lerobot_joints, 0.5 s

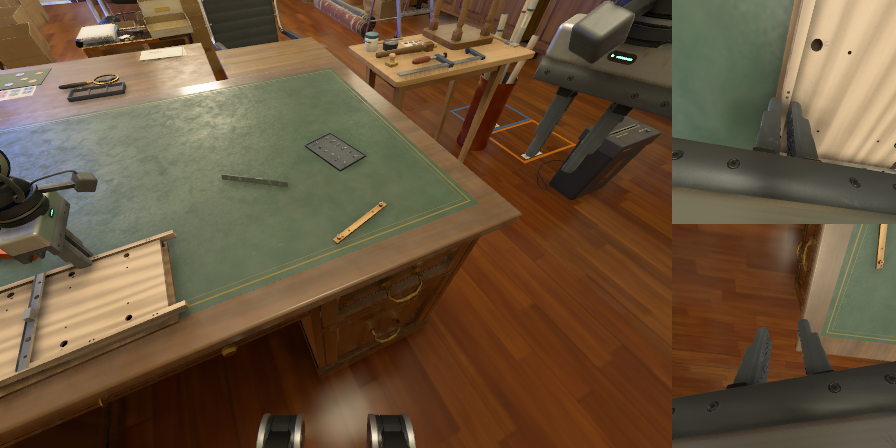R joints 134 56 -119 111 -65 90 -86, 389 -255 266, 0 -1 -100, 70 71 0, 30. L joints 97 80 -116 97 -91 71 -47, 388 450 44, 0 0 -100, -90 -43 0, 8. Torso joints 352. Base. Head 0 50. Camera 117 0 460, 64 0 -77, 0 -100 0
{"right_j1.pos": 134.3, "right_j2.pos": 56.0, "right_j3.pos": -119.2, "right_j4.pos": 111.2, "right_j5.pos": -65.3, "right_j6.pos": 90.4, "right_j7.pos": -86.2, "right_grip.pos": 27, "left_j1.pos": 97.5, "left_j2.pos": 79.5, "left_j3.pos": -116.2, "left_j4.pos": 97.2, "left_j5.pos": -91.4, "left_j6.pos": 71.2, "left_j7.pos": -46.8, "left_grip.pos": 7, "t1.pos": 351.5, "forward.pos": 0.0, "left.pos": 0.0, "turn_left.pos": 0.0, "pan.pos": 0.1, "tilt.pos": 50.0}

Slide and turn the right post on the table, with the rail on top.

{"right_j1.pos": 134.3, "right_j2.pos": 56.0, "right_j3.pos": -119.2, "right_j4.pos": 111.2, "right_j5.pos": -65.3, "right_j6.pos": 90.4, "right_j7.pos": -86.2, "right_grip.pos": 27, "left_j1.pos": 97.3, "left_j2.pos": 79.4, "left_j3.pos": -116.3, "left_j4.pos": 97.3, "left_j5.pos": -91.5, "left_j6.pos": 70.9, "left_j7.pos": -47.6, "left_grip.pos": 24, "t1.pos": 351.4, "forward.pos": 0.0, "left.pos": 0.0, "turn_left.pos": 0.0, "pan.pos": 0.1, "tilt.pos": 49.8}
